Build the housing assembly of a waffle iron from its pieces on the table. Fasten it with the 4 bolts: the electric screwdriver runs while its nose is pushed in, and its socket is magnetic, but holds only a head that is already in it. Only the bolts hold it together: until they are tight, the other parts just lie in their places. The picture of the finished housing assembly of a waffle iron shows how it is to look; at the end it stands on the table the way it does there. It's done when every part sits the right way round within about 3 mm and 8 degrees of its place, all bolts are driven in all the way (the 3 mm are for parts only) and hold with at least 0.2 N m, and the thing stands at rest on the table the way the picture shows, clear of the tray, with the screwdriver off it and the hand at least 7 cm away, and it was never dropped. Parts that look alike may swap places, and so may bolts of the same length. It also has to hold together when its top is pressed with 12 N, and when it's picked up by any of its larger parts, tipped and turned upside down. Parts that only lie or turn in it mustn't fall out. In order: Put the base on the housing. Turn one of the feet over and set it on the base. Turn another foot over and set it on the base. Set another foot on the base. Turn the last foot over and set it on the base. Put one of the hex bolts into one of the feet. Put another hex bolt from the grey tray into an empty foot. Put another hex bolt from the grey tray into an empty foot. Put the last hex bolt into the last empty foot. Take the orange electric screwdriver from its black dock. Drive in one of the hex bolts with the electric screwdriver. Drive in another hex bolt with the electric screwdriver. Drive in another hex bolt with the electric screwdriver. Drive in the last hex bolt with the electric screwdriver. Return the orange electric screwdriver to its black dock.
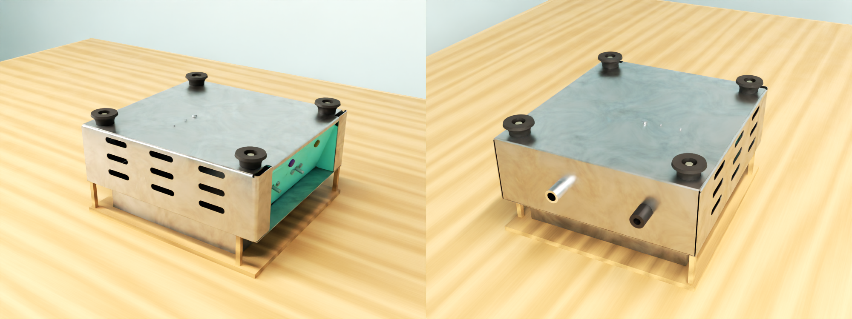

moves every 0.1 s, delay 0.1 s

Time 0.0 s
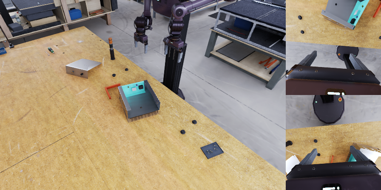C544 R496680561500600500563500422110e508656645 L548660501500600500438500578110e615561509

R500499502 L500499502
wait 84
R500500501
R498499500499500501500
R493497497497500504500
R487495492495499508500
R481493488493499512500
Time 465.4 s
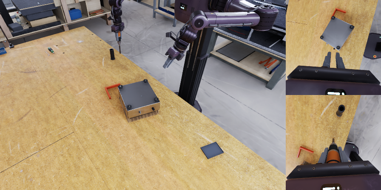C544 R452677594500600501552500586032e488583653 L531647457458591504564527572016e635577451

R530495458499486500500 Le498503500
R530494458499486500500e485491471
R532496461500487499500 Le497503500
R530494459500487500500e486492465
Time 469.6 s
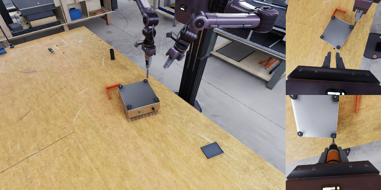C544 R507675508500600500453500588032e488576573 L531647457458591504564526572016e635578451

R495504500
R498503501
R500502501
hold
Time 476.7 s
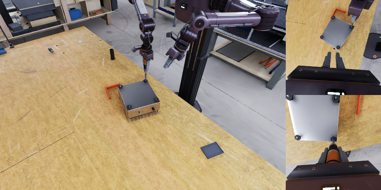C544 R505682507499600500453499589032e488585573 L532647457458591504564526572016e635576451

hold
R501506502
hold
hold
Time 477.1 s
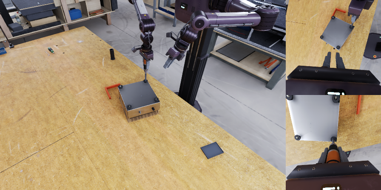C544 R505682507499600500453499589032e488585573 L532647457458591504564526572016e635576451

hold
hold
R501506502
hold
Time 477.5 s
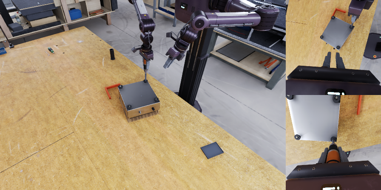C544 R505682507500600500453499588032e488585573 L532647457458591504564526572016e635576451

hold
hold
hold
hold
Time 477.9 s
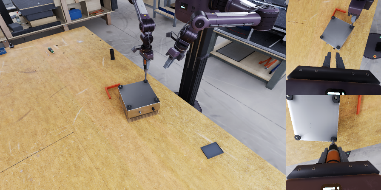C544 R505682507499600500453499588032e488585573 L532647457458591504564526572016e635576451

hold
hold
hold
hold
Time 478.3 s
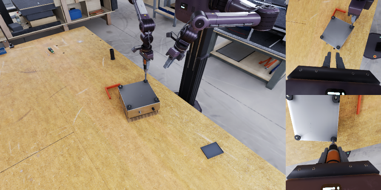C544 R505682507499600500453499589032e488585573 L532647457458591504564526572016e635576451

hold
hold
hold
hold
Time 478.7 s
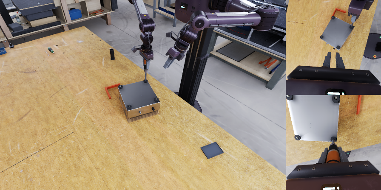C544 R505682507500600500453499589032e488585573 L532647457458591504564526572016e635576451

hold
hold
Re500537508
hold
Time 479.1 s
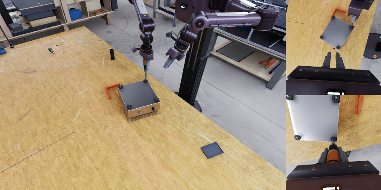C544 R505682506499600501453499588032e488591573 L532647457458591504564526572016e635576451

R500507502
hold
hold
hold
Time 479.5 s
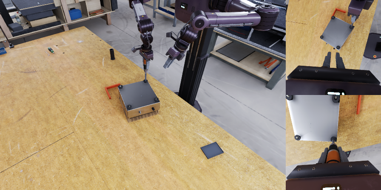C544 R505682507500600500454499589032e488593575 L532647457458591504564526572016e635576451

hold
hold
hold
hold
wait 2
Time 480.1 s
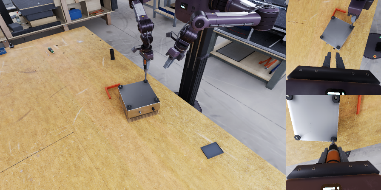C544 R505682506500600501454499589032e488593574 L532647457458591504564526572016e635576451

hold
hold
hold
hold
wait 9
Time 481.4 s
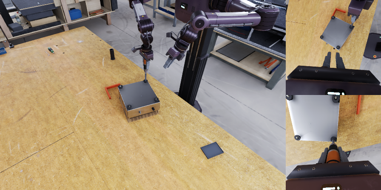C544 R505682506500600501454499589032e488593574 L532647457458591504564526572016e635576451

hold
hold
hold
hold
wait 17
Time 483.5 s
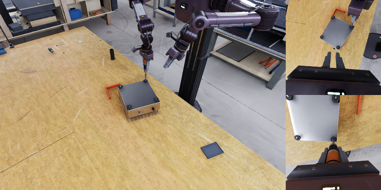C544 R505682506500600501454499589032e488593574 L532647457458591504564526572016e635576451

hold
hold
hold
hold
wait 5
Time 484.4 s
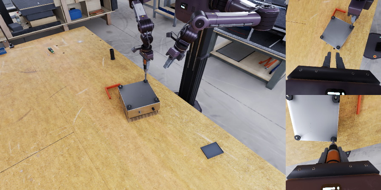C544 R505682506500600501454499589032e488593574 L532647457458591504564526572016e635576451

hold
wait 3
R501506502
R501503502
R502500502e500495499
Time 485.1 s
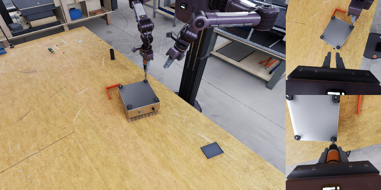C544 R505682507500600500454499589032e488593575 L532647457458591504564526572016e635576451

R501492502e499487498
R500484502499501500500e498482499
R495476505499505500500e496475502
R489470510500510500500e494469506 Le497503500
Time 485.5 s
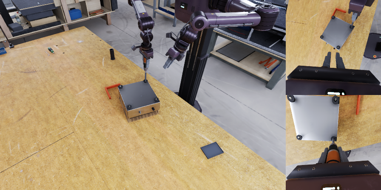C544 R504676507500600500457500590032e486585576 L531647456458591504564526572016e635574451

R481471515500515500500e493467511
R472474519500519500500e494466516 Le497503499
R464479523500521500500e494467520
R459487527500522500500e493482524
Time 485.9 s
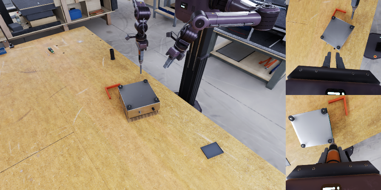C544 R492665515499600500483500599032e483570584 L532647457458591504564526572016e635576451

R456488527500522500500
R458492529500523500500
R463494525500522500500
R470497522500520500500
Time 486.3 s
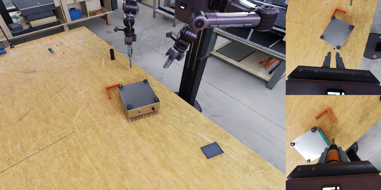C544 R473662526500600500518500598032e479569596 L531647457458591504564526572016e635576451

R478498516500516500500
R486498509500511501500
R494498505500506501500
R499499502
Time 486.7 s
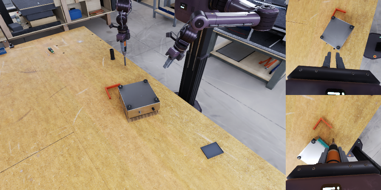C544 R466661531499600500536500593032e478570601 L531647457458591504564526572016e635576451

R501499501
hold
hold
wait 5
B500501502
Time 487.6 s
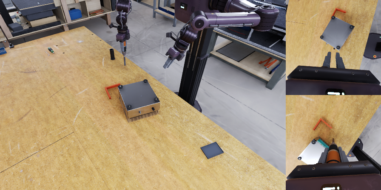C544 R466662531499600500536500593032e478570601 L531647457458591504564526572016e635576451

B501505511
B503512525
B505519539
R504498496501500500500 B506526551
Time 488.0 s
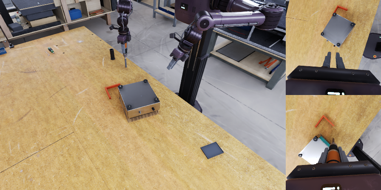C544 R471662518500600499529501596032e479570587 L541646449458591501559527576016e646576450

R505498496 B506530560
B506533566
B507535570
B507535570
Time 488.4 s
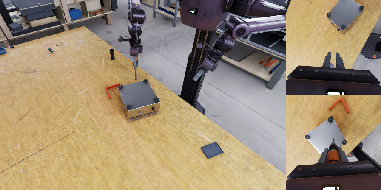C544 R495662479500600500509500600032e488570550 L578647425458591493542526587016e679576449

B506533567
B506530561
B505525552
B504519541
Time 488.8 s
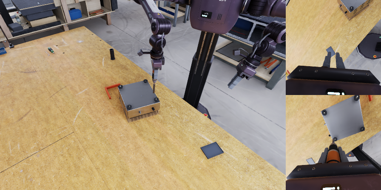C544 R523661449499600500490500599032e502570517 L615647412460591485525526593016e709576454

B503513527
B502507513
hold
hold
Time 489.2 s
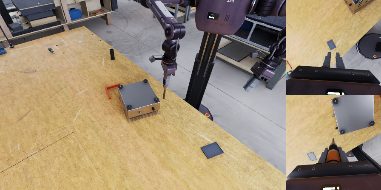C544 R532661441499600500485500599032e507570509 L625647410461591483520526594016e717576456

hold
hold
hold
hold
